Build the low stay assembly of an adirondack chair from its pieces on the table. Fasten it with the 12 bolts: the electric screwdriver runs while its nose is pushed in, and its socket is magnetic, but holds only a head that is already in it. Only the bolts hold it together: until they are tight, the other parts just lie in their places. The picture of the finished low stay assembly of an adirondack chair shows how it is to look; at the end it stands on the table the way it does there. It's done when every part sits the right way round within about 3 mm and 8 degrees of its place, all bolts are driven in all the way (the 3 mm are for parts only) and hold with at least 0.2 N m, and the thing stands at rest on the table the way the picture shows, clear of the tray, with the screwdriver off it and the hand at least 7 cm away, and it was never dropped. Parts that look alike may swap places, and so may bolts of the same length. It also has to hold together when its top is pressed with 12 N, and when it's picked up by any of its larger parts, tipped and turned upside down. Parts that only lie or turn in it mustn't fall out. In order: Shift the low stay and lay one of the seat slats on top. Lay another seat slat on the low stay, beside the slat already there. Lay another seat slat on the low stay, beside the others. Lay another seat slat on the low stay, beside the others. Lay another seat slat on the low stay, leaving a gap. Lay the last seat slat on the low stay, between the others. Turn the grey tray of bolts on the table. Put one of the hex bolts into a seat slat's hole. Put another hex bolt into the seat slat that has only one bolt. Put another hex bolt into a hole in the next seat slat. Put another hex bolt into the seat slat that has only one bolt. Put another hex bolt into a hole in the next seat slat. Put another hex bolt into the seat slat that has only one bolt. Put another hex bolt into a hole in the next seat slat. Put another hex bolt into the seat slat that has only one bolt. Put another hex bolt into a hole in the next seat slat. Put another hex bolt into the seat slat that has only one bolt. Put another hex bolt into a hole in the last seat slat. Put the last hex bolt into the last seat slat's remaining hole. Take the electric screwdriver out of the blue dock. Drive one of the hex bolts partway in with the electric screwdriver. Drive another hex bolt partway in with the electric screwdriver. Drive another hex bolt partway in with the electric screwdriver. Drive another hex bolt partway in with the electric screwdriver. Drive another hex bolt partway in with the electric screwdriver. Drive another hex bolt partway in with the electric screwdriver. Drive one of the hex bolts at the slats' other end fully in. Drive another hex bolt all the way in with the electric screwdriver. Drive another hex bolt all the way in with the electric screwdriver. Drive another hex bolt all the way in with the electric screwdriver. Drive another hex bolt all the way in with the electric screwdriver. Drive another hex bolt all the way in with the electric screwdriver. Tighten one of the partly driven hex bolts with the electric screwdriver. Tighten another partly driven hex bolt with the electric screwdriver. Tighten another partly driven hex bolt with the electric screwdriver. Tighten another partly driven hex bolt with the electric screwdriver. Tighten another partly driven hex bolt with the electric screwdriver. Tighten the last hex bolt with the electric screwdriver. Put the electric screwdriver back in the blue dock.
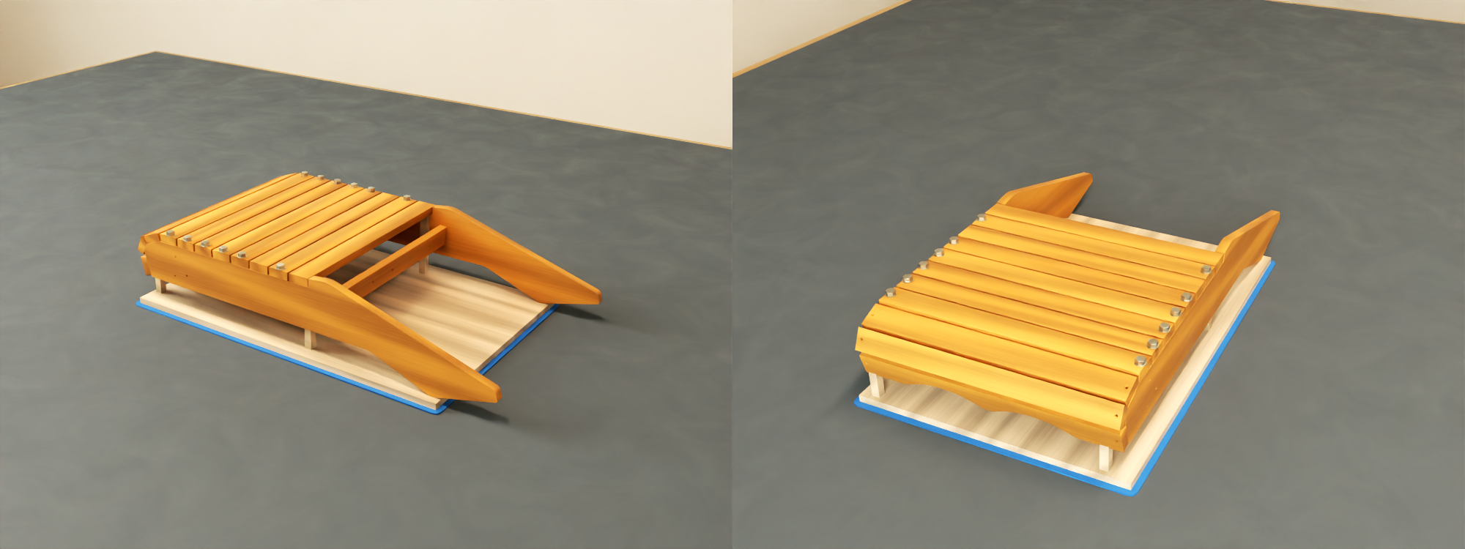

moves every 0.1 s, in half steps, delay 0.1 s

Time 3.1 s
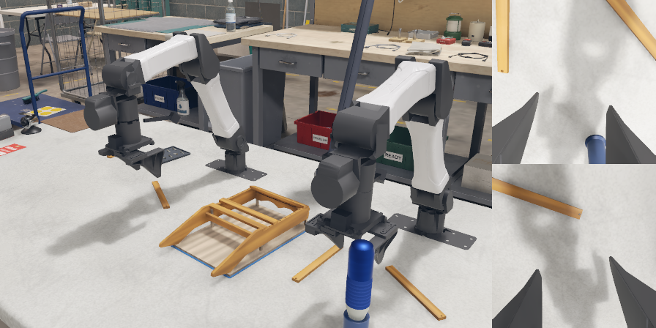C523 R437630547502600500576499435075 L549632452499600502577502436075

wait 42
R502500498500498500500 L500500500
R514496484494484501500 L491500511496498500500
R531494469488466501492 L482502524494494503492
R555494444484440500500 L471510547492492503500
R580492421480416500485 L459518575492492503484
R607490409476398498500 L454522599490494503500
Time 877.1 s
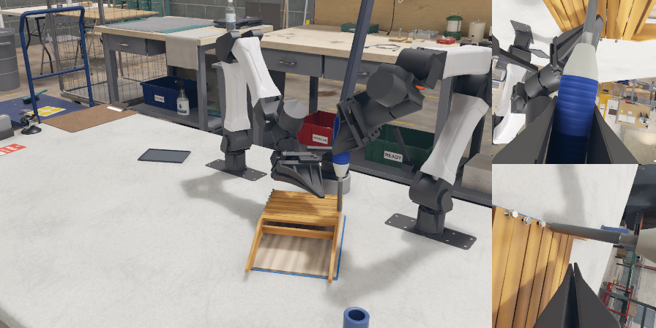C523 R540629511520549415525414456002 L546602511428550548447505416037

hold
hold
hold
hold
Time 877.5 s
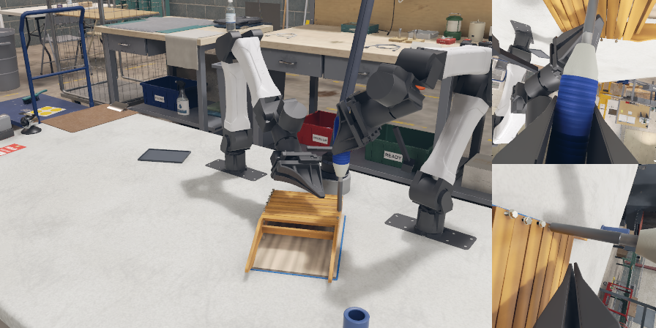C523 R540629511520549415525414456002 L546602511428550548447505416037

hold
hold
hold
hold
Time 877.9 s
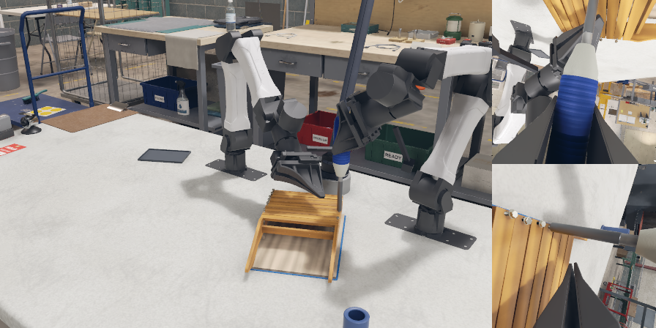C523 R540629511520549415525414456002 L546602511428550548447505416037

hold
hold
hold
hold
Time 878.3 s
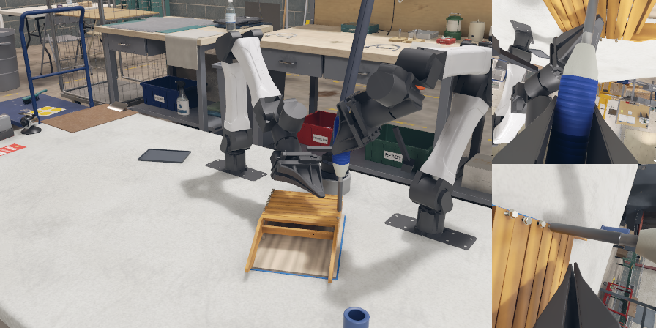C523 R540629511520549415525414456002 L546602511428550548447505416037

hold
hold
hold
hold
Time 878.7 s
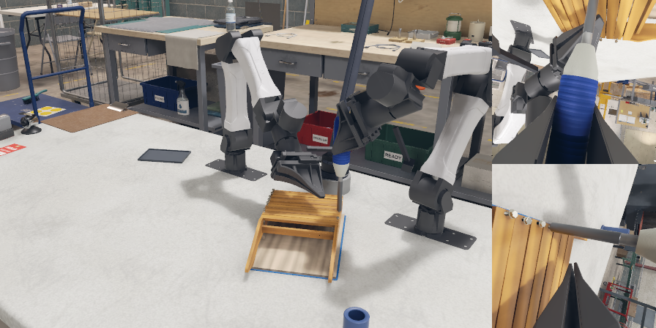C523 R540629511520549415525414456002 L546602511428550548447505416037

hold
hold
L495474507
L493462507496504519500
L491444509493506527500
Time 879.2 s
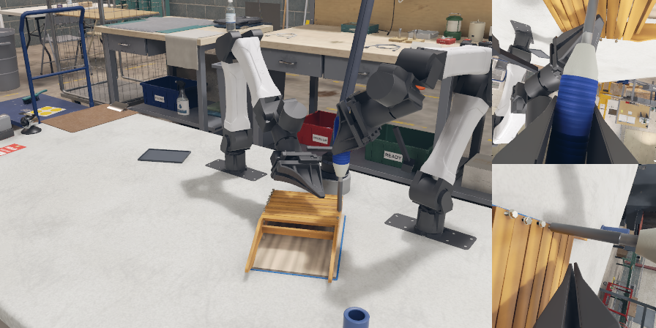C523 R540629511520549415525414456002 L546602511428550548446505416037

L487432513492508535500
L486422516490510539500
L486422516488510539500
L483428514490510537500
